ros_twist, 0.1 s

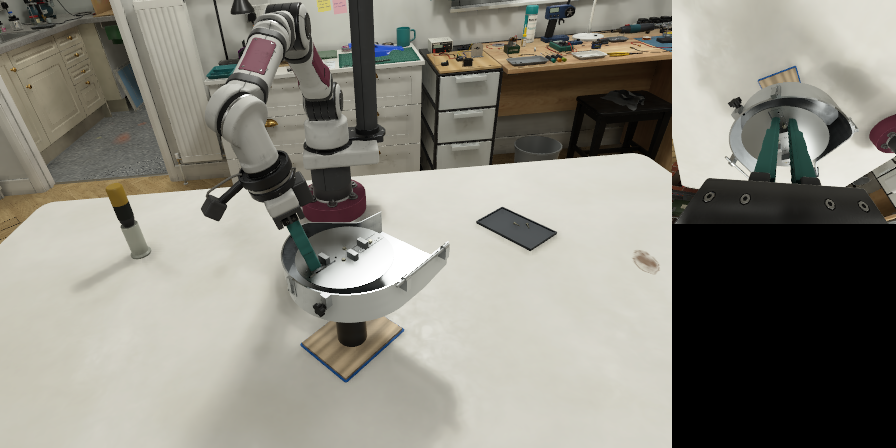R 474 -20 209, -10 23 -97, -95 -31 2, 12. Camera 993 50 613, -83 -4 -56, 1 100 -9

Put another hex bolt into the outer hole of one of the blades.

twist: {linear: {x: 0.000, y: 0.000, z: 0.000}, angular: {x: 0.00, y: 0.00, z: 0.00}}
gripper: {position: 0.012}
